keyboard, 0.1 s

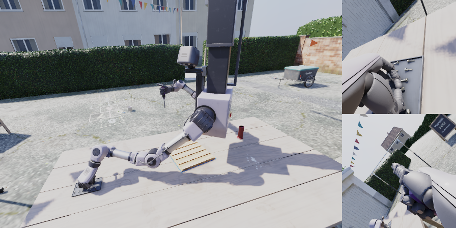R -107 391 1405, -24 0 -97, -97 -1 24, 0, tips 65 96 80, 21 37 70, 5 33 65, -11 32 64, -28 44 73. L -514 735 652, -1 100 0, 62 1 78, 0, tips 16 -40 106, 21 -52 108, 5 -44 64, -12 -41 57, -28 -39 52. Base. Camera 734, -2 41 91, 100 5 0

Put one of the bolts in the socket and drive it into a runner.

L> r1 ring 0 0 1 little 0 0 1
